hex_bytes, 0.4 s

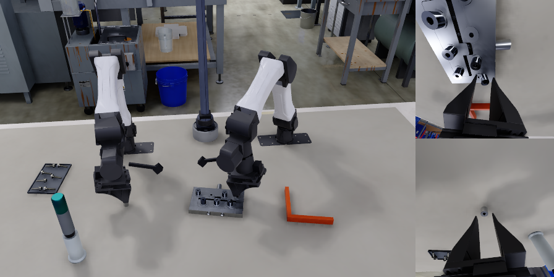R -263 809 837, -19 98 -6, 32 0 -95, 31. L 79 812 862, 19 98 -8, 40 0 92, 31. Camera 847, -1 58 81, 100 1 0

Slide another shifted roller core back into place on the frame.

8008008008008008009778058158267F27FE803B77
